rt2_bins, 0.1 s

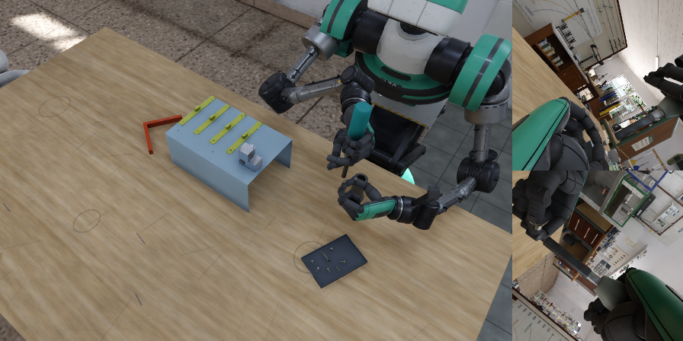R 607 54 337, 98 -19 -10, 17 97 -15, 0, tips 16 49 120, 24 46 124, 5 37 119, -10 39 73, -22 37 71. L 544 61 206, -11 -97 22, -99 11 0, 0, tips 18 -38 106, 20 -51 108, 7 -44 67, -10 -42 59, -22 -40 54. Base. Camera 1146 260 1013, -50 -38 -78, -60 80 -1

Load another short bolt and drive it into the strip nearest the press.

0 128 128 128 128 128 128 255 128 128 128 128 128 128 128 128 128 128 128 128 128 128 128 128 128 128 128 128 128 255 128 128 128 128 128 128 128 128 128 128 128 128 128 128 128 128 128 128
